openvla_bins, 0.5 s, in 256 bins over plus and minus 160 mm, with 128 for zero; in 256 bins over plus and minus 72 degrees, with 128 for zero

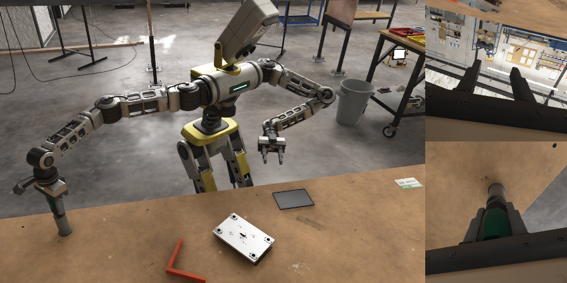R -529 226 1071, -4 84 54, -85 -32 43, 35. L 240 76 1251, -8 66 -75, 100 6 -5, 50. Base. Camera 925, 2 -82 -57

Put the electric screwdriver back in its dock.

128 130 130 128 128 128 143 128 128 128 128 128 128 116 128 128 128
